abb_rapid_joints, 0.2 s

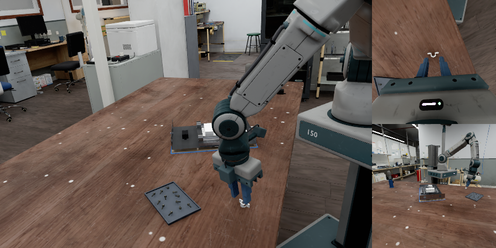R joints -28 51 -41 115 45 43 128, 475 -40 42, -17 -3 -99, -17 99 0, 27. Torso joints 523. Base. Camera 864 394 497, -45 -80 -40, -85 52 -7
MoveAbsJ [-28.4,51.5,-41.4,114.8,45.5,42.9,127.6], vmax, fine, tool0;
g_MoveTo 27.0;
Set_torso [523.2];
Set_base [0.0,0.0,0.0];

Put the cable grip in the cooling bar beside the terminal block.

MoveAbsJ [-27.6,52.4,-40.2,114.8,46.2,41.6,126.1], vmax, fine, tool0;
